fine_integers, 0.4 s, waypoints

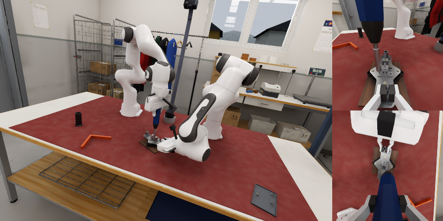R 436 27 230, 0 1 -100, 97 -26 0, 34. L 442 97 74, -42 -88 -20, -90 43 0, 3. Camera 1262 304 576, -90 -25 -35, -31 94 13
43551,2685,23039,-24825,-19126,-98,3417,44244,9689,7446,9855,-15654,7996,315

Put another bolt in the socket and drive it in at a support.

43553,2686,22639,-24819,-19126,-92,2417,44245,9689,7246,9869,-15643,8025,657
